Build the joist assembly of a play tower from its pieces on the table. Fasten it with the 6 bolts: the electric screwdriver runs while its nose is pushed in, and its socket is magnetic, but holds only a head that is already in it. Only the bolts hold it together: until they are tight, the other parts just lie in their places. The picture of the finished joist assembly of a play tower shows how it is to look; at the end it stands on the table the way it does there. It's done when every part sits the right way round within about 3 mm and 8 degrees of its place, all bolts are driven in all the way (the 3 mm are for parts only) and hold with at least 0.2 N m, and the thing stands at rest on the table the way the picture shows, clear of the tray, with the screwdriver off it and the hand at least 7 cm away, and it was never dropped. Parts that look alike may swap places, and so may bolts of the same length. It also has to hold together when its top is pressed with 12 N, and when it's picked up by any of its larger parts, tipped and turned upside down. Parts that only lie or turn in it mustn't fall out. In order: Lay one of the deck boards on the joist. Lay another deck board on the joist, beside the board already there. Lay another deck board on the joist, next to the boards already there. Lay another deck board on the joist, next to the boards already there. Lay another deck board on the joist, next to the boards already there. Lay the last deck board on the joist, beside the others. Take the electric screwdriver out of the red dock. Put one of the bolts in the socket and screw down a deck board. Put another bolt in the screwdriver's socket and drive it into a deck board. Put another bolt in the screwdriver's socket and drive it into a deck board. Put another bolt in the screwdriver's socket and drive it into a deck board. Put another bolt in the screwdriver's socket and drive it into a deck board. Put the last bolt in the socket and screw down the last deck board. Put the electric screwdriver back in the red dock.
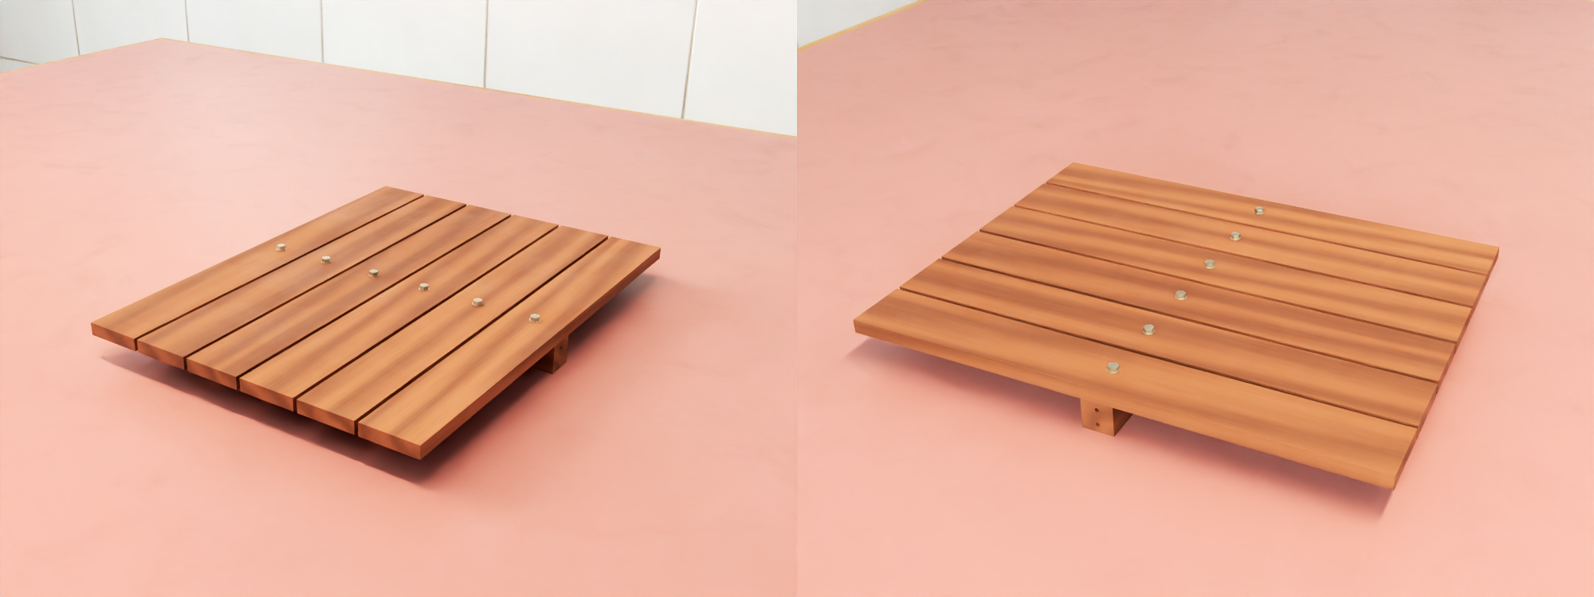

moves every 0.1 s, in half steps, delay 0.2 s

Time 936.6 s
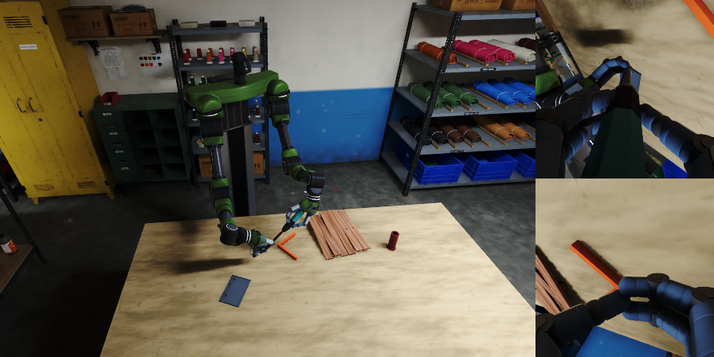C535 R498785510544585529410544507000t500496629i512504631m488504631e438756579 L527755523427561469568567470018t500518644i512483646m488483646e535738625

Rt500503498i500495498m500495498
hold
hold
Rt500499501i500501500m500501500
hold
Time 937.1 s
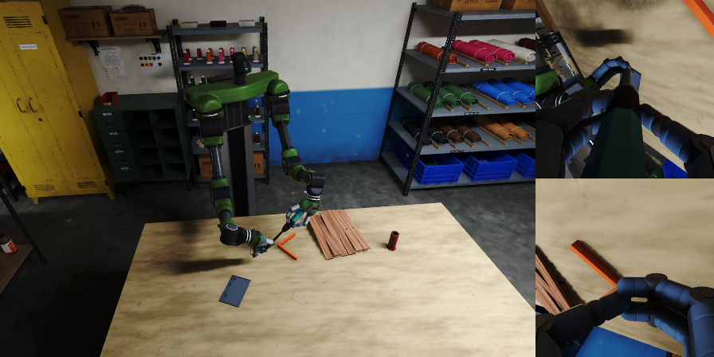C535 R498785510544585529410544507000t500496629i512503630m488502631e438756579 L527755523427561469568567470018t500518644i512483646m488483646e535738625

hold
Rt500504498i500495498m500496498
Rt500501500i500499499m500499499
Rt500504498i500495498m500495498
Rt500498501i500501500m500501500
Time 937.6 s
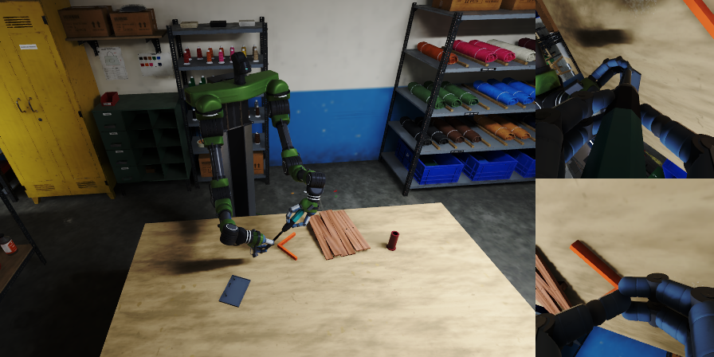C535 R498785510544585529410544507000t500496629i512503631m488503631e438756579 L527755523427561469568567470018t500518644i512483646m488483646e535738625

hold
hold
Rt500500499i500499499m500500499
Rt500501499m500499499
Rt500502499i500498499
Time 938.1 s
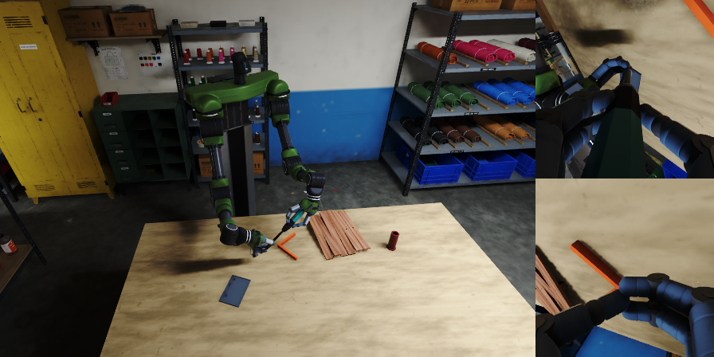C535 R498785510544585529410544507000t500495629i512504631m488504631e438756579 L527755523427561469568567470018t500518644i512483646m488483646e535738625

Rt500503498i500497498m500498498 Lm500519492
Rt500503499
Rt500505497i500494497m500494497
Rt500501500i500499499m500499499
hold
